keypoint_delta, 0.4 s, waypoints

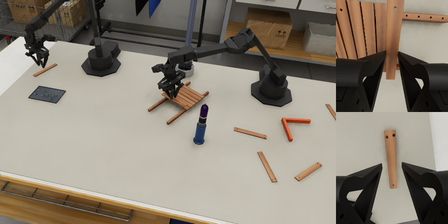R -642 844 1230, 0 100 0, -83 0 56, 36. L 57 827 981, 6 100 -5, -67 0 -74, 20. Camera 887, 3 69 73, 100 -4 0

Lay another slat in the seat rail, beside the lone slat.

R500500500500500500500500500 L501508500503501502497501496
